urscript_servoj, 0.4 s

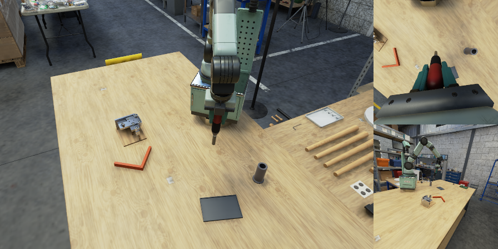R joints -5 24 11 105 -4 65 6, 393 67 311, -23 -5 -97, -21 98 -1, 31. Camera 1030 166 841, -71 -24 -66, -32 95 1
servoj([-0.0858, 0.4150, 0.1975, 1.8359, -0.0761, 1.1377, 0.1065])
rq_move(171)

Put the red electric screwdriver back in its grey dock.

servoj([-0.2860, 0.4348, 0.2373, 1.8327, -0.0941, 1.0391, 0.3565])
rq_move(255)
